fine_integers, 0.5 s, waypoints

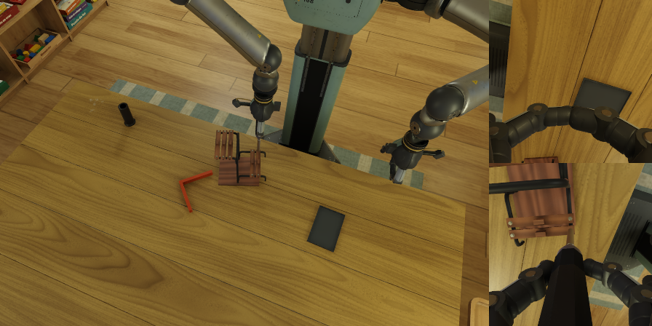R 403 -99 206, 2 -4 -100, -94 -35 -1, 21, tips 0 -21 144, 23 78 145, 0 17 145, -23 77 145. L 455 344 261, -1 0 -100, 98 19 -1, 0, tips 0 7 128, 23 -88 141, 0 -4 130, -23 -80 144. Base. Camera 1106 123 1143, -50 -20 -85, -37 93 0
40301,-9877,20618,25628,-17825,580,2100,0,-2148,14436,2303,7806,14530,0,1722,14487,-2303,7717,14511,45463,34376,26127,-20030,-24177,98,0,0,701,12750,2303,-8814,14061,0,-437,12972,-2303,-7975,14384,0,0,0

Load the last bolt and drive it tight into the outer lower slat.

40303,-9913,20513,25634,-17850,595,642,0,-120,13606,2303,7774,14544,0,-1077,13080,-2303,7718,14508,45464,34392,26117,-20034,-24183,91,0,0,504,12655,2303,-9090,13843,0,-60,12710,-2303,-8066,14372,8,-5,-1
